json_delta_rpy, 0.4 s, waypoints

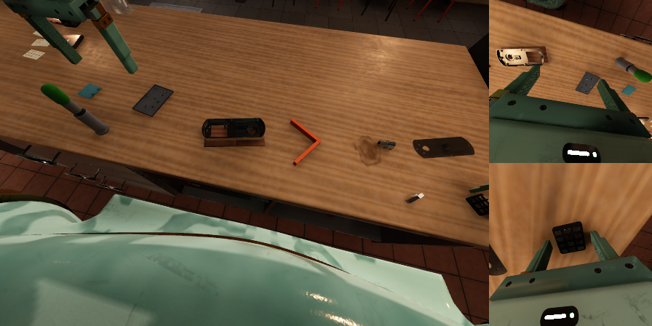R 410 -665 19, 0 0 -100, -88 -48 0, 74. L 392 341 309, 0 0 -100, 0 100 0, 110. Base. Camera 161 13 504, 40 9 -91, 23 -97 0

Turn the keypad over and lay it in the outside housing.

{"right": {"position": {"x": -0.5, "y": 1.9, "z": -6.0}, "rotation": {"roll": 0.1, "pitch": -0.3, "yaw": 0.4}, "grip": 0.63}, "left": {"position": {"x": 0.1, "y": 0.6, "z": 0.0}}}
